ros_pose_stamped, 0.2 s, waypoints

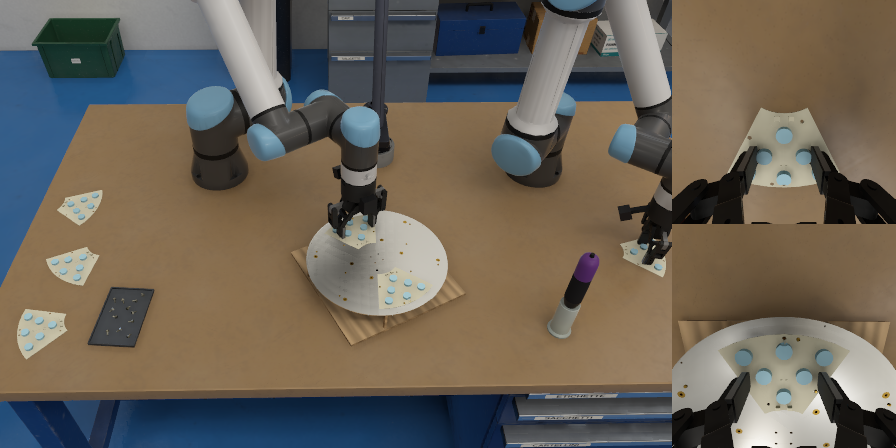R 342 -68 74, 0 0 -100, -46 89 0, 71. L 372 604 23, -1 1 -100, -98 20 1, 57. Camera 1305 -138 1034, -71 2 -70, 2 100 0
right_pose: {position: {x: 0.3419, y: -0.0685, z: 0.0744}, orientation: {x: 0.236, y: -0.972, z: 0.000, w: 0.001}}
right_gripper: {position: 0.0707}
left_pose: {position: {x: 0.3724, y: 0.6039, z: 0.0230}, orientation: {x: -0.633, y: 0.774, z: 0.005, w: 0.000}}
left_gripper: {position: 0.0565}

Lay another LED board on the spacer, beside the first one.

right_pose: {position: {x: 0.3417, y: -0.0701, z: 0.0820}, orientation: {x: 0.234, y: -0.972, z: -0.001, w: 0.001}}
left_pose: {position: {x: 0.3724, y: 0.6029, z: 0.0307}, orientation: {x: -0.633, y: 0.774, z: 0.005, w: 0.001}}
left_gripper: {position: 0.0467}
